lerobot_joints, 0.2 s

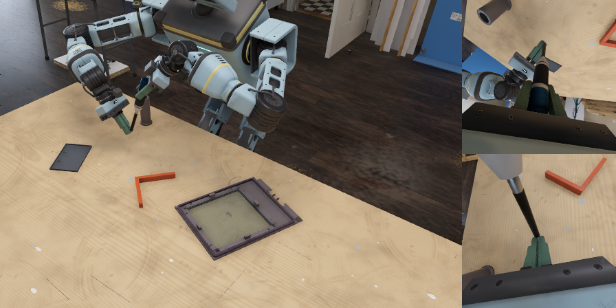R joints 108 41 -86 107 101 -60 139, 472 -68 81, -10 56 -82, 98 18 0, 2. L joints 112 34 -65 125 75 -71 43, 463 4 256, 33 -61 -72, 76 63 -18, 30. Torso joints 356. Base. Camera 1368 994 989, -66 -46 -59, -59 81 4
{"right_j1.pos": 107.6, "right_j2.pos": 41.5, "right_j3.pos": -86.2, "right_j4.pos": 106.6, "right_j5.pos": 101.1, "right_j6.pos": -60.5, "right_j7.pos": 138.7, "right_grip.pos": 1, "left_j1.pos": 112.1, "left_j2.pos": 34.4, "left_j3.pos": -65.3, "left_j4.pos": 124.8, "left_j5.pos": 74.9, "left_j6.pos": -71.1, "left_j7.pos": 43.4, "left_grip.pos": 27, "t1.pos": 355.9, "forward.pos": 0.0, "left.pos": 0.0, "turn_left.pos": 0.0}

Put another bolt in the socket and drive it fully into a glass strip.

{"right_j1.pos": 107.6, "right_j2.pos": 41.5, "right_j3.pos": -86.2, "right_j4.pos": 106.7, "right_j5.pos": 101.2, "right_j6.pos": -60.5, "right_j7.pos": 138.6, "right_grip.pos": 0, "left_j1.pos": 112.0, "left_j2.pos": 34.4, "left_j3.pos": -65.4, "left_j4.pos": 124.8, "left_j5.pos": 74.7, "left_j6.pos": -71.1, "left_j7.pos": 43.4, "left_grip.pos": 0, "t1.pos": 355.9, "forward.pos": 0.0, "left.pos": -0.1, "turn_left.pos": 0.0}
